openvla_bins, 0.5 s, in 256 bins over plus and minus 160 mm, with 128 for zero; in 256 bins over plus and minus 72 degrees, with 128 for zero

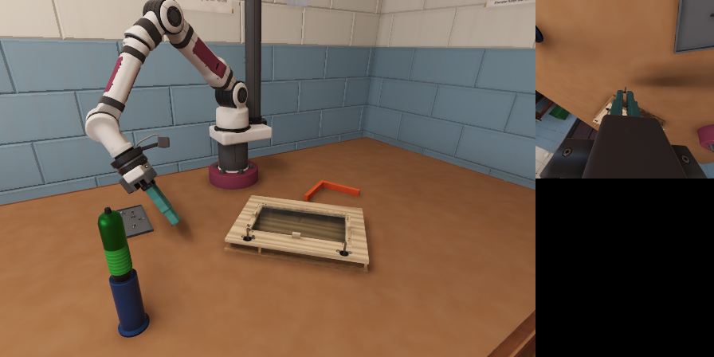R -213 89 672, 52 82 26, -17 -20 96, 6. Camera 426, 2 -91 -40

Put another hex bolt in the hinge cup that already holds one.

207 129 116 140 160 84 0
